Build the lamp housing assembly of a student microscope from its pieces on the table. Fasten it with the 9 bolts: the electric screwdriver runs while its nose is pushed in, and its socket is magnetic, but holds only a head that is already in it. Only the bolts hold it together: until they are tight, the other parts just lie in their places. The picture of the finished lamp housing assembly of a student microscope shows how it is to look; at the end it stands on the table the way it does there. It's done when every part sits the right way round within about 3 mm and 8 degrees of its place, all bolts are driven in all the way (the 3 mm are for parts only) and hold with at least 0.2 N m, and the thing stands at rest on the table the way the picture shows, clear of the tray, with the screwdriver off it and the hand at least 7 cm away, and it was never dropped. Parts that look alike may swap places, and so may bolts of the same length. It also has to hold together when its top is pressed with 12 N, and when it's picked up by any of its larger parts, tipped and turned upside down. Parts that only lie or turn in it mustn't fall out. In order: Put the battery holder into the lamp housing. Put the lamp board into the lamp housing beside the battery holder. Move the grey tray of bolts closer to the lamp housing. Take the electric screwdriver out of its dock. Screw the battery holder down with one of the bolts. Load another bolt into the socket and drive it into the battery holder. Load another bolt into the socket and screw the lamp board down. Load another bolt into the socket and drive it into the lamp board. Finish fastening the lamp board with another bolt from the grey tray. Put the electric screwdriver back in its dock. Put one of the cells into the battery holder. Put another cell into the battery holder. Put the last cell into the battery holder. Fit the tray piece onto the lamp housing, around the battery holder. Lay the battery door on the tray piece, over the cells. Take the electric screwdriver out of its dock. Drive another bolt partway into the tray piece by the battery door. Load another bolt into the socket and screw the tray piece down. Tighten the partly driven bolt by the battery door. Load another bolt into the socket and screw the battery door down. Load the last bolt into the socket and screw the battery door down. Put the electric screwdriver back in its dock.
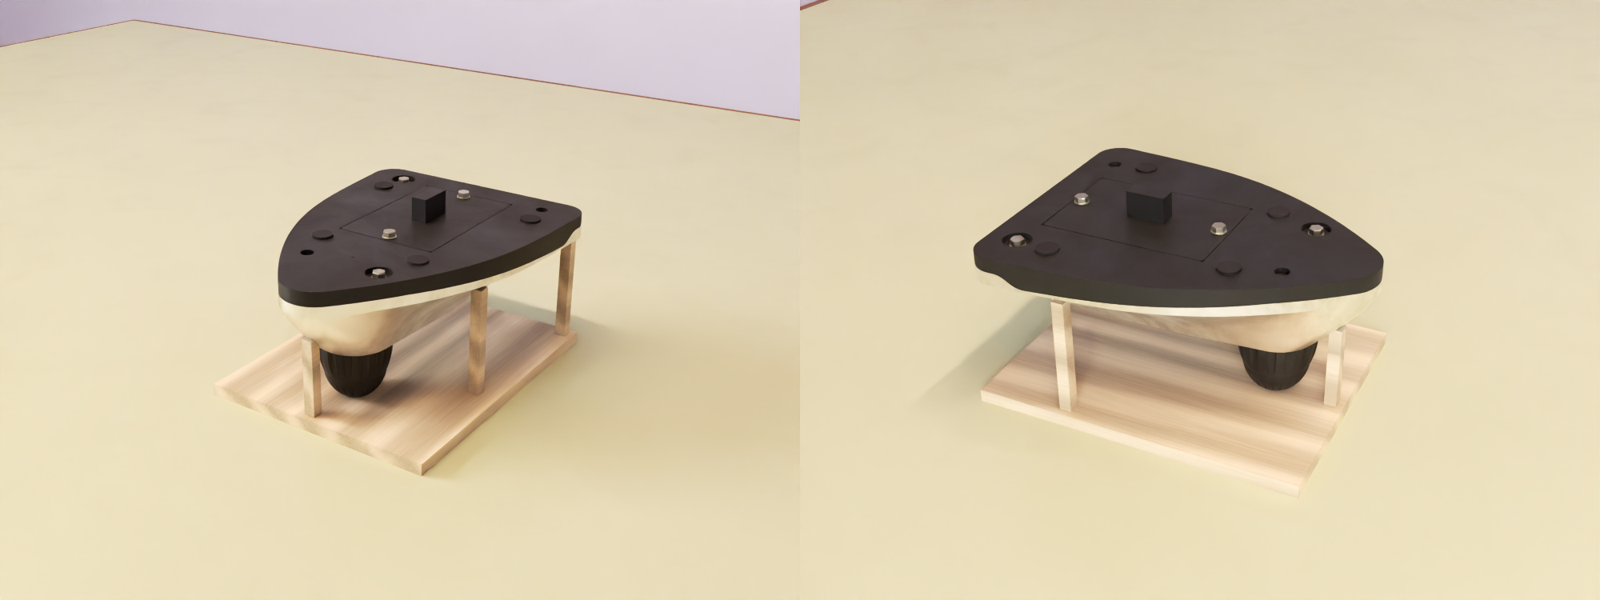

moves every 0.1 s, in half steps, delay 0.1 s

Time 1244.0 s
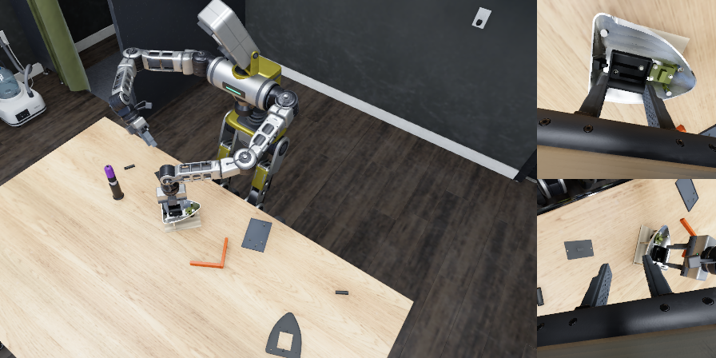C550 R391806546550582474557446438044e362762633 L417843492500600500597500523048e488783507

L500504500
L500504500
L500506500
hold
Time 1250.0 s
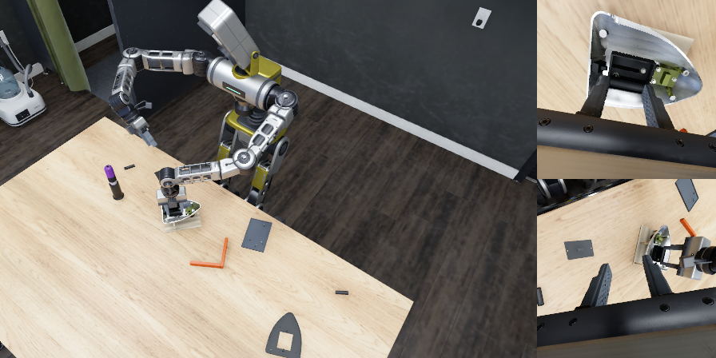C550 R391806546550582474557446438044e362762633 L417846492500600500597500523044e487784508

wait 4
L500504500500500500503
L500504500500500500503
L502504500500498500497
hold
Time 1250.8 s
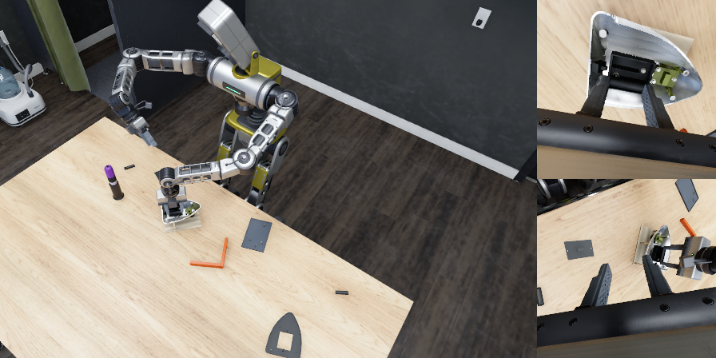C550 R391806546550582474557446438044e362762633 L417846492500600500597500523046e487784508

hold
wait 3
L500504500500500500503
L500504500500500500503
L502504502500500500497
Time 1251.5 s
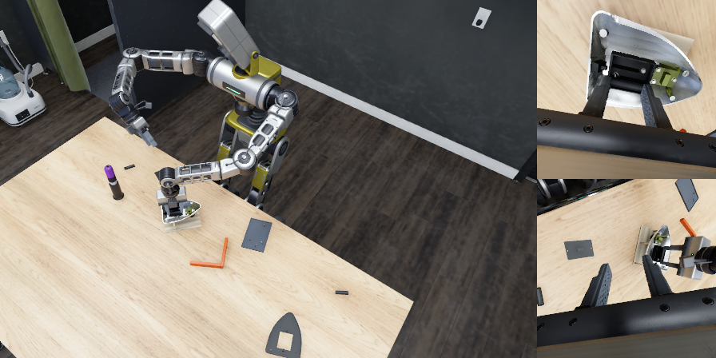C550 R391806546550582474557446438044e362762633 L417846491500600500597500524045e487784508

hold
L500504500
hold
hold
hold
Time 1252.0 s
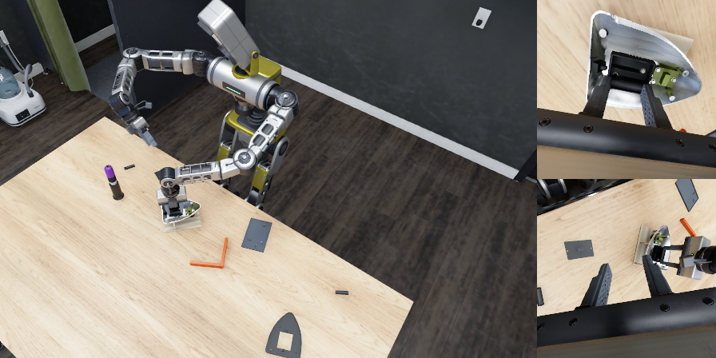C550 R391806546550582474557446438044e362762633 L417846492500600500597500524042e487784508

L500504500500500500503
L500504500500500500503
L500504500500500502497
hold
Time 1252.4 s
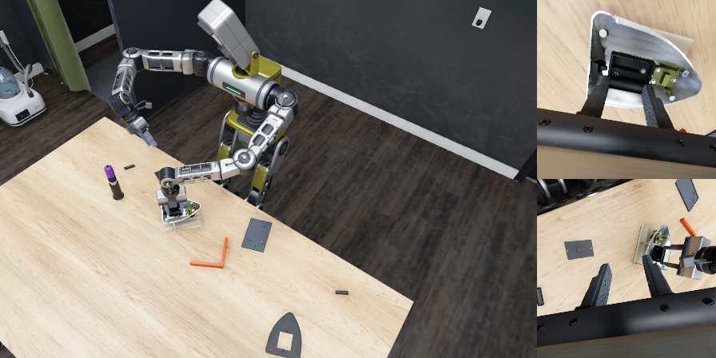C550 R391806546550582474557446438044e362762633 L417846492500600500597500524044e487784508

hold
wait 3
L500504500500500500503
hold
hold
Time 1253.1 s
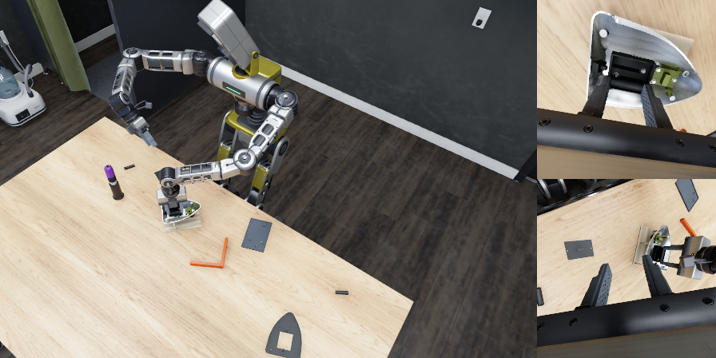C550 R391806546550582474557446438044e362762633 L417846492500600500597500524045e488784508

L500504500500500500497
hold
hold
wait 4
R496504500 L500504500500500500503
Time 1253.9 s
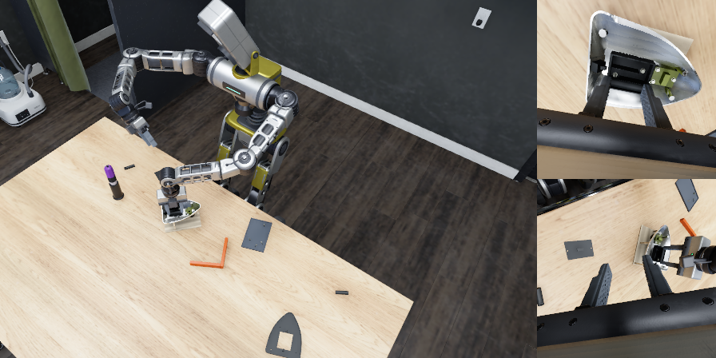C550 R391806546550582474557446438044e362762633 L417846492500600500597500524042e487784508

R490512504502502504500 L500500500
R478526509506504508496 L500494500500500502497
R461546518510506512500 L500484500
R447564526515508517500 L498476498500500500500
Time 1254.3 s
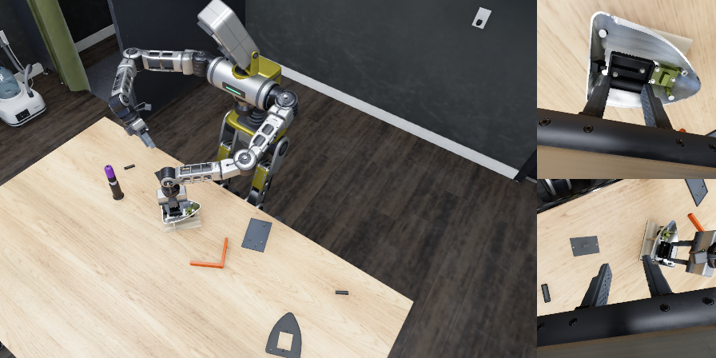C550 R388810548546585476557450435040e362763633 L418845492499600500597501524042e488784508

R437576531519512521497 L498474500
R431582531519514523500 L500476502
R429584533519514525497 L500482500
R429584535517514527500 L500490500500500500503
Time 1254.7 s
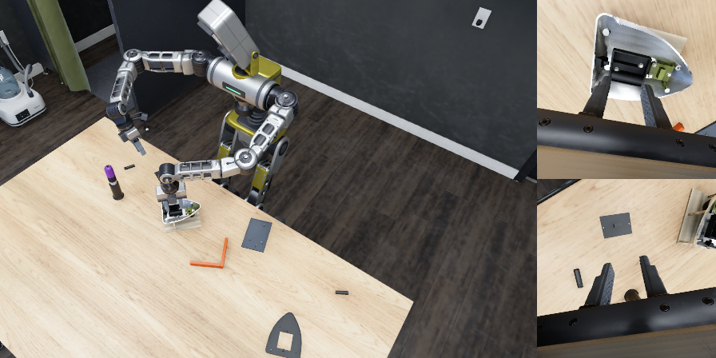C550 R375825553532593483558466425037e362765634 L417840492500600500597501524042e488782507

R429582533515514527497 L500496500
R431578533515514525500 L500498500500500500497
R439572531515512523497e499510486
R449560524513510519500 Le498494498
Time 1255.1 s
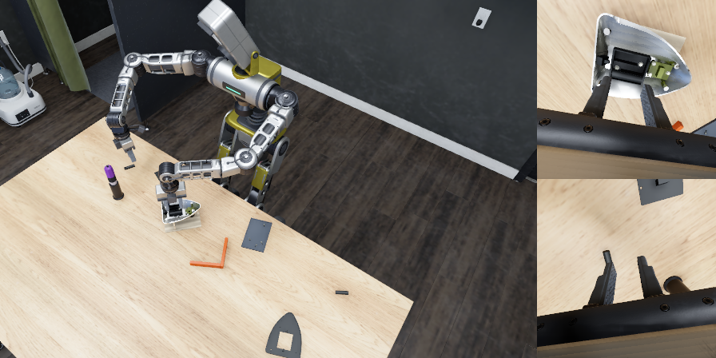C550 R360843561512599493553487416031e363769633 L417839492499600500597501524042e488782506

R463540516507508514497
R478524511504504510500 L500500498
R490512506
L500500500500500500503
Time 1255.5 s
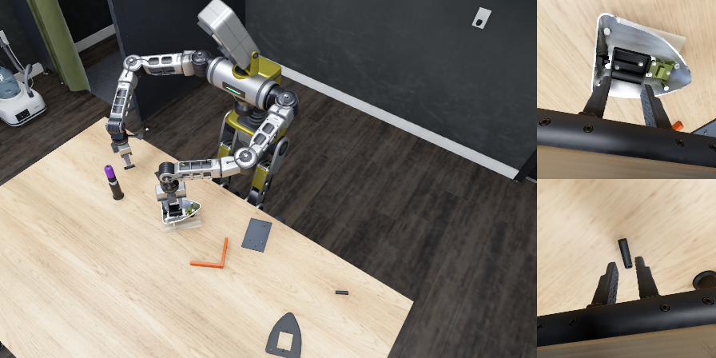C550 R351853565500600500549500413025e363770631 L417839492500600500597501524042e488781506

hold
L500500500500500500497
R500500500500500500503
hold
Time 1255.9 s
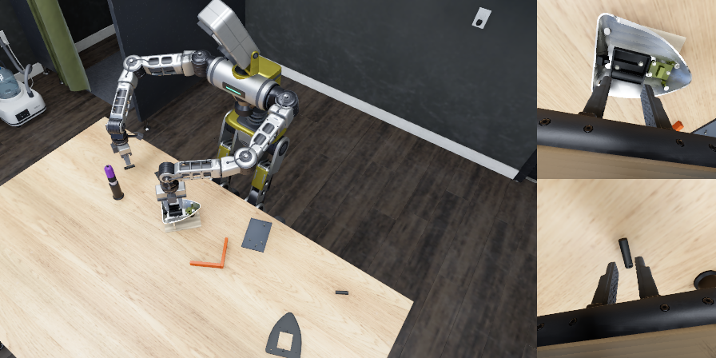C550 R351853565500600500549500413026e363770630 L417839491500600500597501524042e488781506

R500500500500500500497
hold
hold
L500500500500500500503
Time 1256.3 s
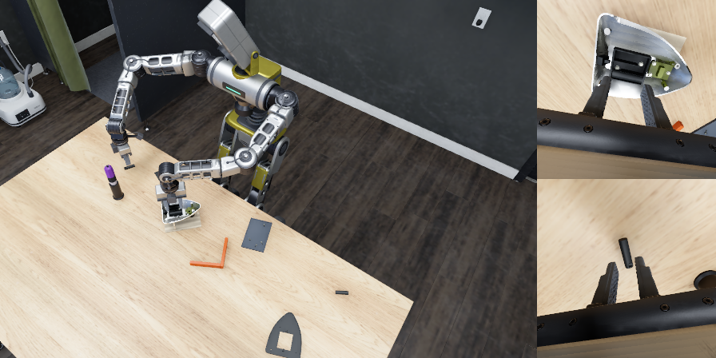C550 R351853565500600500549500413025e363770631 L417839492499600500597501524042e488781506

hold
L500500500500500500497
R500500500500500500503
hold
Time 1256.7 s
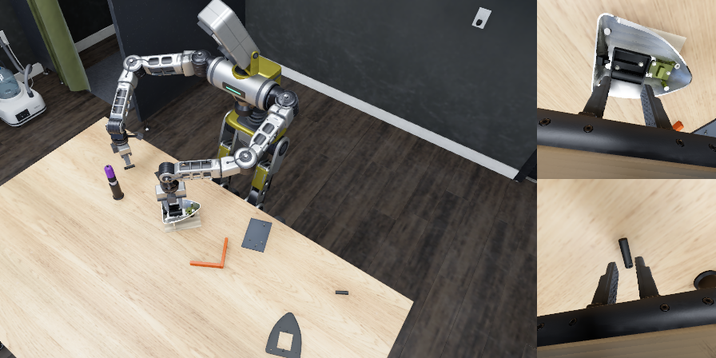C550 R351853565500600500549500413025e363770630 L417839492499600500597501524042e488781506

R500500500500500500497
hold
hold
L500500500500500500503
hold
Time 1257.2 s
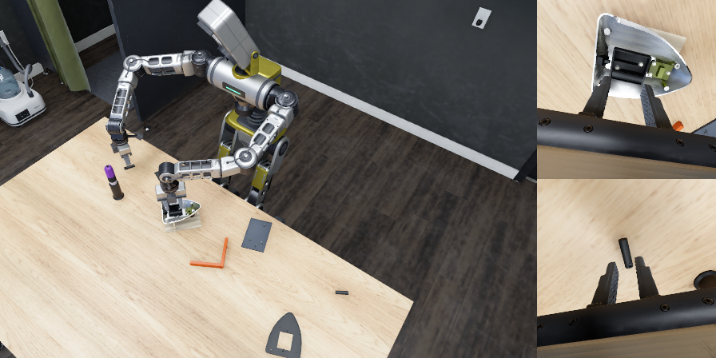C550 R351853565500600500549500413025e363770630 L417839492499600500597501524042e488781506

L500500500500500500497
R500500500500500500503
hold
R500500500500500500497
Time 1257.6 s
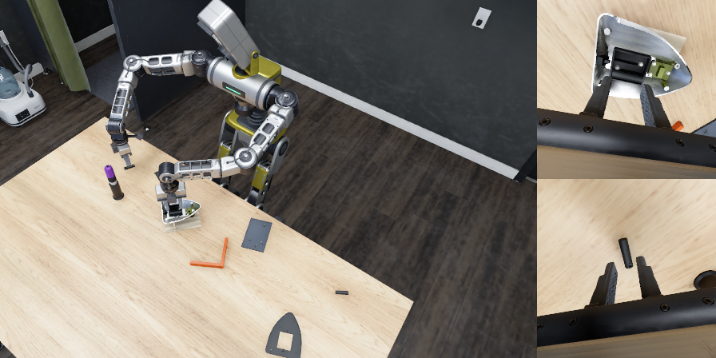C550 R351853565500600500549500413028e363770630 L417839492499600500597501524041e488781506

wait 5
R500500500500500500503
hold
hold
hold
R500500500500500500503
R500500500500500500503
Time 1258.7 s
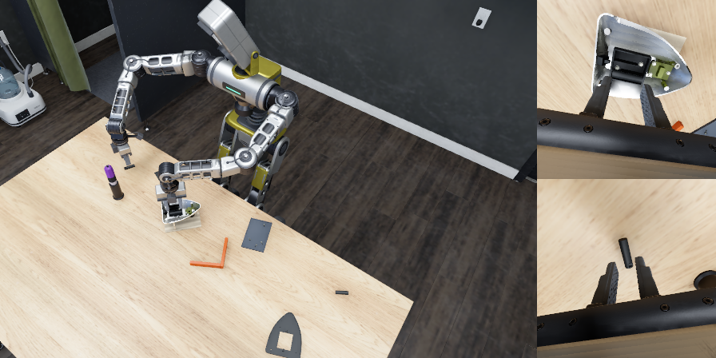C550 R351853565500600500549500413027e363770630 L417839492499600500597501524041e488781506

R500500500500500500497
hold
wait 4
R500500500500500500503
hold
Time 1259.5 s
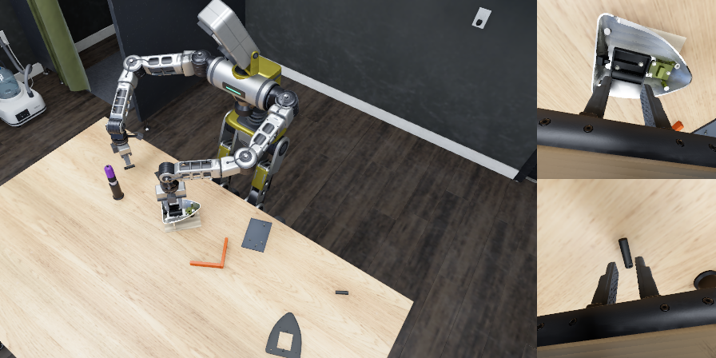C550 R351853565500600500549500413025e363770630 L417839492499600500597501524041e488781506

R500500500500500500497
hold
R500502500
R500510500
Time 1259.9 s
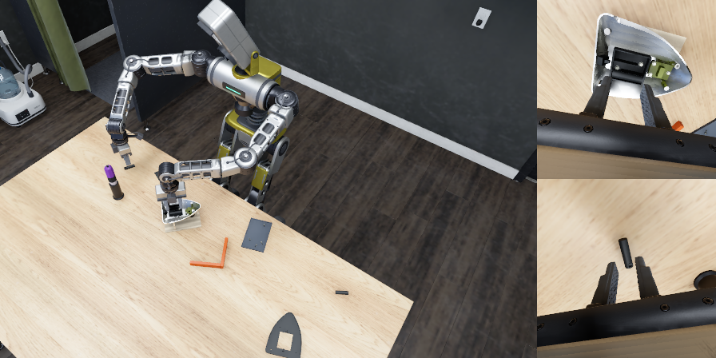C550 R351853565500600500549500413025e363770630 L417839492499600500597501524041e488781506

R500520500500502500500
R502528500
R502532500500500500503
R500530500
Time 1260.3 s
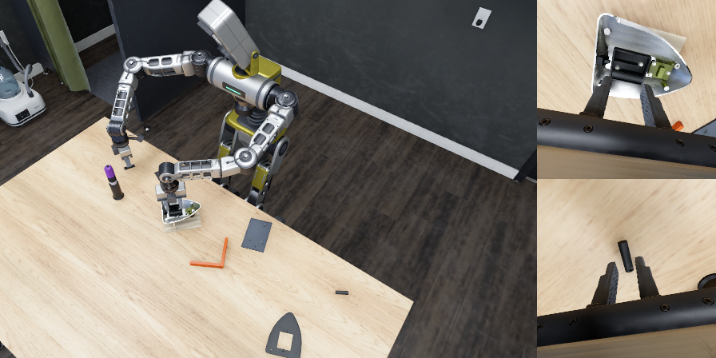C550 R351856565500600500548500413025e363772629 L417839492499600500597501524041e488781506

R500522500498500500497
R502512500
R500506500
hold
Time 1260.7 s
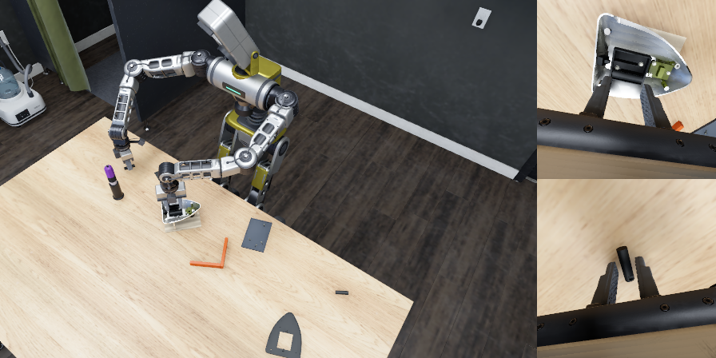C550 R351862565500600499549499413025e363774628 L417839492499600500597501524041e488781506

hold
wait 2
R500500500500500500503
hold
R500500500500500500497
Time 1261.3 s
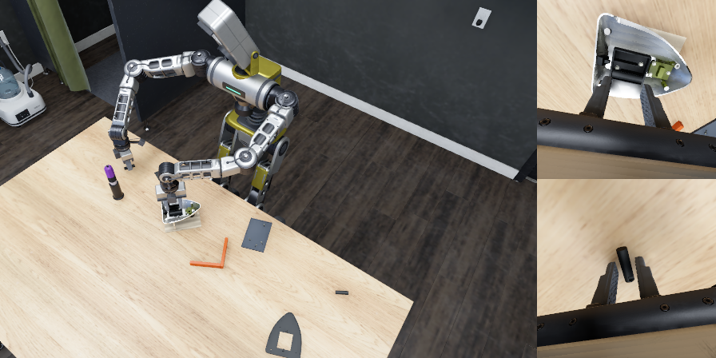C550 R351863565500600499549499413025e363774628 L417839492499600500597501524041e488781506

hold
hold
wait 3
R500500500500500500503
hold
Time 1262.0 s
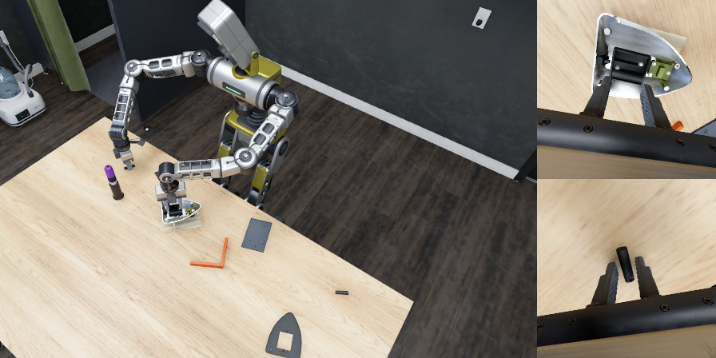C550 R351863565500600499549499413025e363774628 L417839492499600500597501524041e488781506

R500500500500500500497
hold
hold
R500502502
R500504502
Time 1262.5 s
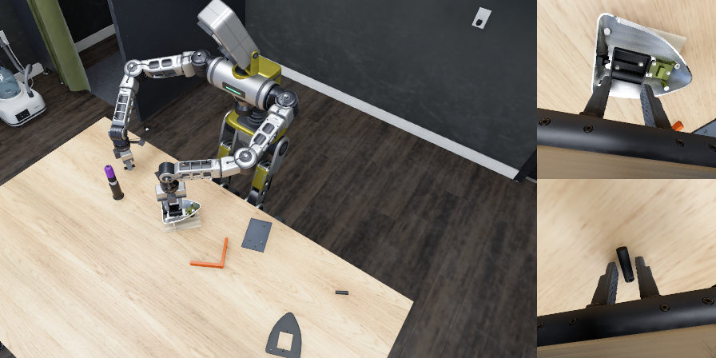C550 R351863565500600499549499413026e363774628 L417839492499600500597501524041e488781506

hold
R500504500500500500503
R500502500500500500497
R500500500500500500497
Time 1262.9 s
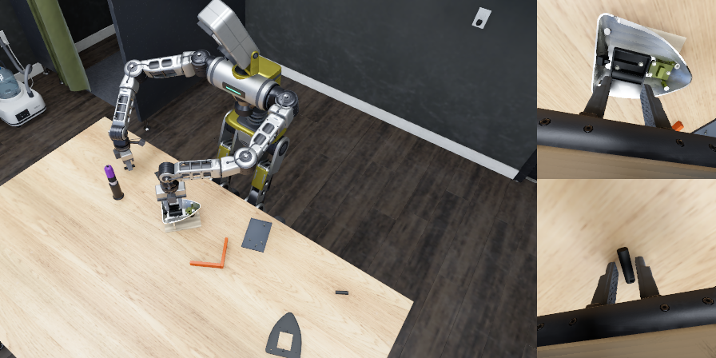C550 R351863565500600499549499413026e363775628 L417839492499600500597501524041e488781506

R500500500500500500497
hold
R500500500500500500497
hold
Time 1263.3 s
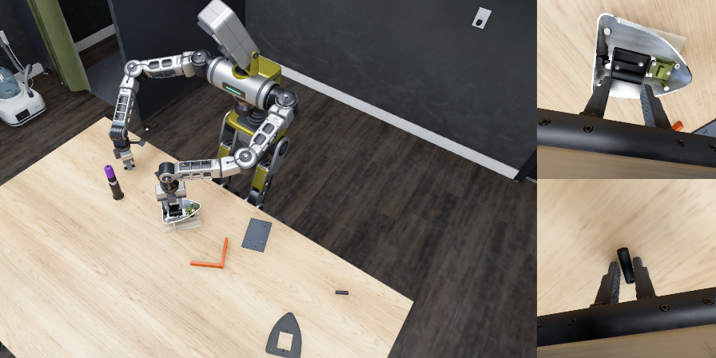C550 R351864565500600499549499413020e363775628 L417839492499600500597501524041e488781506

R502500500500500500497
hold
R500500500500500500497
hold
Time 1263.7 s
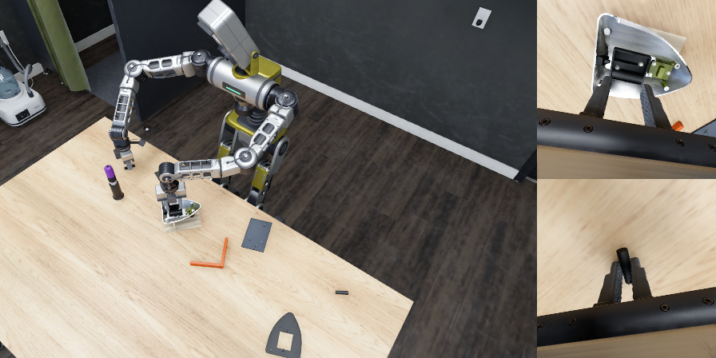C550 R351864565500600499549499413014e363775628 L417839492499600500597501524041e488781506

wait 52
L500500500500502500500
R500496500 L498496504502510502500
R500492500 L494490510502518504504
R500486500 L489478518500534508500
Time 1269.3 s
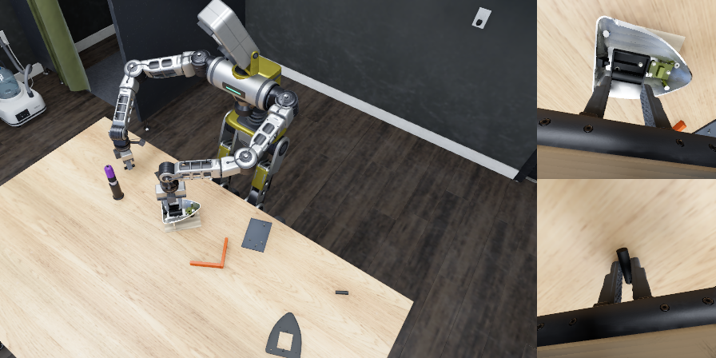C550 R351863565500600499549499413014e363775628 L417838492499600501598501518044e488781506

R500480500500502500500 L483468527501552512500
R502472496500508498500 L477462533499566514500
R508468490498518494500 L476456537497574518505
R517464481494534488500 L474452539497578520500
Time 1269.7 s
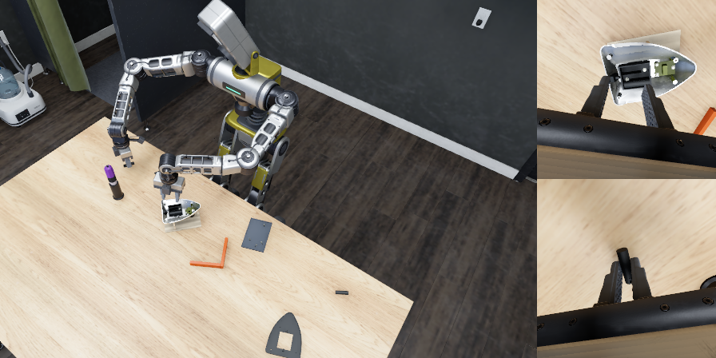C550 R352858564502600499545498410014e363773630 L413831499490599502597511476050e490779505

R527458473489548482500 L476450537495578518500e504480492
R533454469489560476500 L476452539491578520500
R537452464491568470500 L476452539487578521504
R540452462493570466500e498488504 L474452539485576523500
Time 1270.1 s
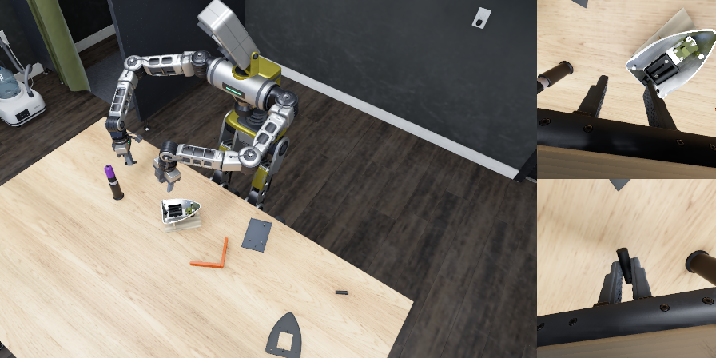C550 R358848558514598488505487401014e363772632 L407820507477597506563520425054e491776503

R538454462496570464500 L474452541485574523505
R536452462500570462500 L476452539481574523500
R538450460502568458500 L474452539479574525500e498480498
R538450460504566456500 L476452539475574525500
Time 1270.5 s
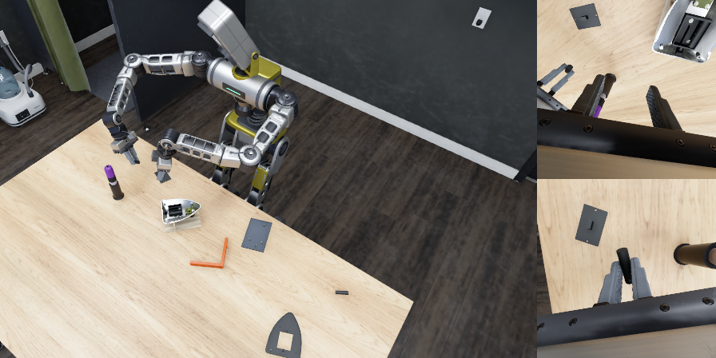C550 R367838550531591474451493413014e363770633 L401809516465593510508514401059e491774502

R536450462508564454500 L478452539473572525504
R539450466512562451500 L478456537475564523500
R539448464514560449500 L479460531477554521500
R537448464516556447500e500494496 L485472523483540517500
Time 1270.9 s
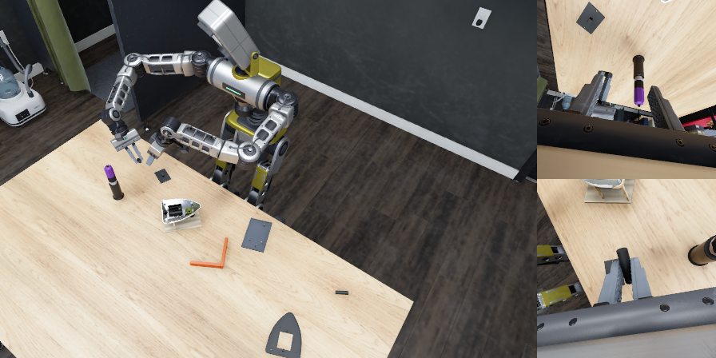C550 R375826542547580461418523447014e363769633 L396799524454588513458491410063e490770502

R537450464518554445500 L491484514488526510500
R536450462520552443500 L496492506494512504500
R537450464522546441500
R533452469522540445500
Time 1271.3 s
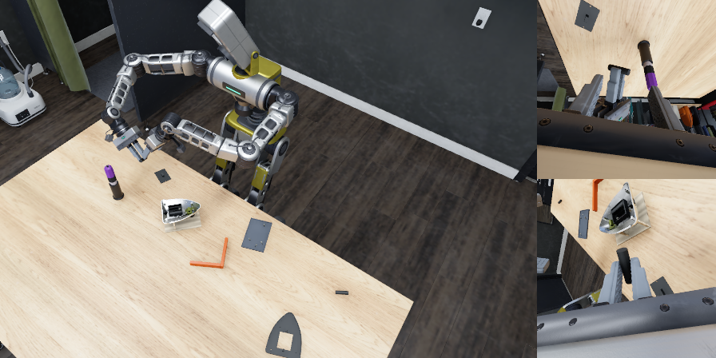C550 R383815534559563450423563488014e363769632 L395796527451586514444481419063e489768503

R529458471520534451500e500496492
R521470479514524463500
R513482487509514478500
R506490494505506488500
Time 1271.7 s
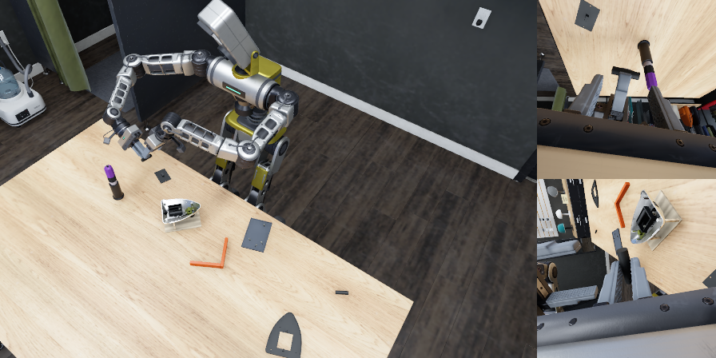C550 R389807529566550444447584513014e363769630 L395796527451586514444482419063e489768503

hold
hold
hold
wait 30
L496504500
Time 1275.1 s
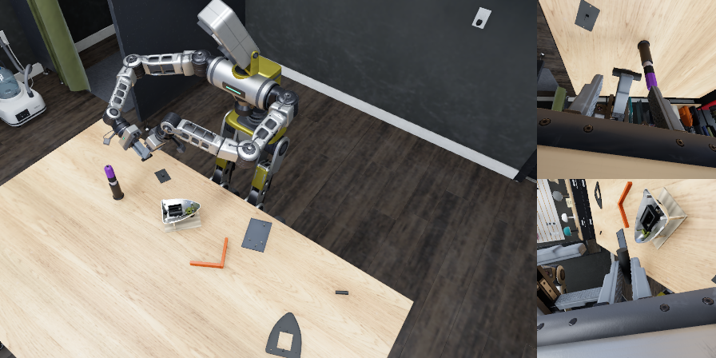C550 R389806528567548444450586515014e363769630 L395796527451586514444482419063e489768503

L492512502500500500497
L488522504
L484528505500500498496
L482528503498500498500
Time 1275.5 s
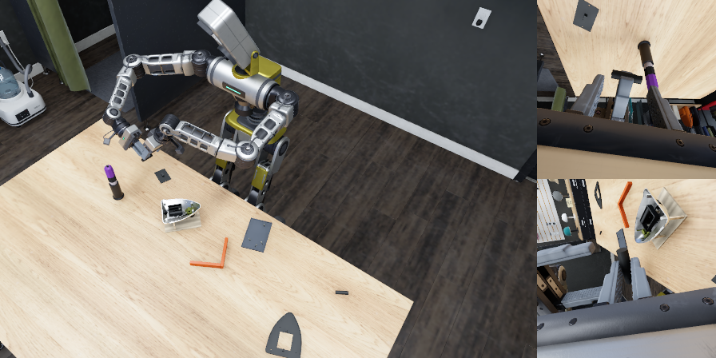C550 R389806528567549444450586515014e363769630 L393798527451586514444482419060e488769504

L484524503
L490518502
L494510502
L498504502
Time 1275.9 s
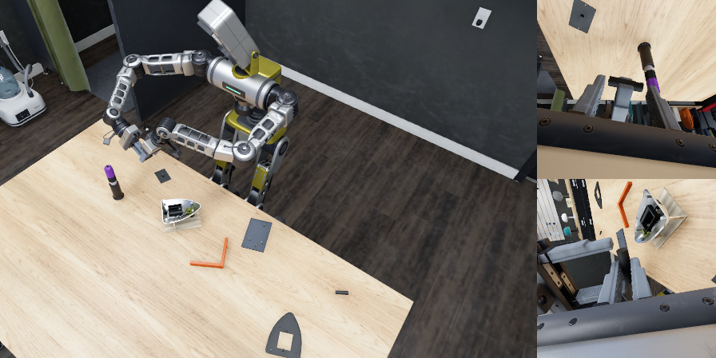C550 R389806528567549444450586515014e363769630 L390804528451586514444481419057e485771506

hold
hold
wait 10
L498502500
L498504502
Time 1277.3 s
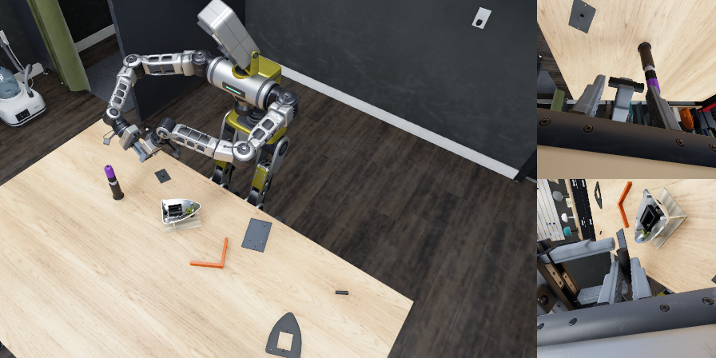C550 R389806528567548444450586515014e363769630 L389804528451586514444481419057e485772506

L498506502
hold
L498502500
L498500500500500500497
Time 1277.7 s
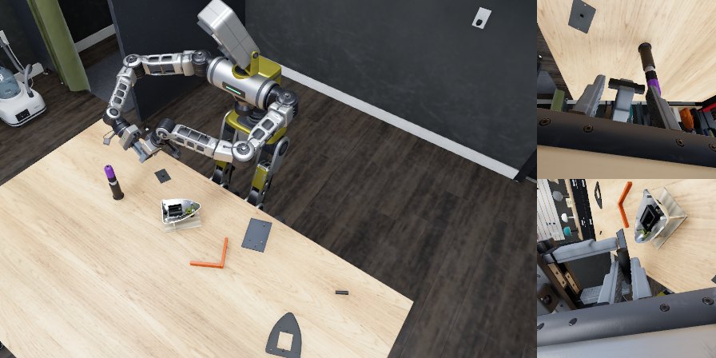C550 R389806528567548444450586515014e363769630 L389805528451586514444481419057e485772506

hold
L500500500500500500497
hold
L500500500500500500497
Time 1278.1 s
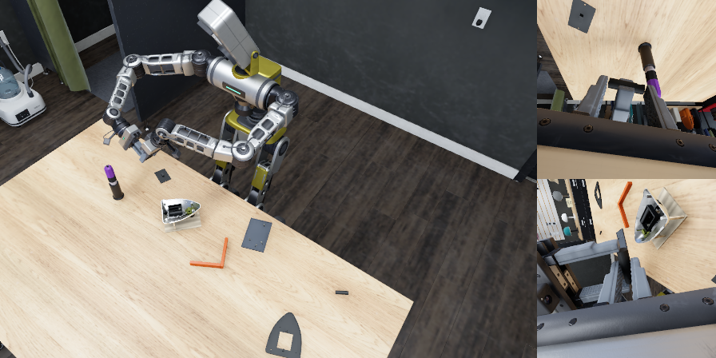C550 R389806528567548444450586515014e363769630 L389805528452586514444481419051e485772506

hold
L500500500500498500497
hold
L500500500500500500500
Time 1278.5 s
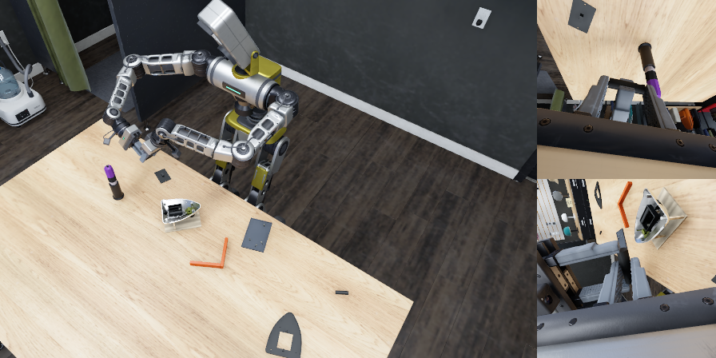C550 R389806528567549444450586515014e363769630 L389805529452586513445482419049e485772506

hold
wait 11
R500500500500500500509
hold
hold
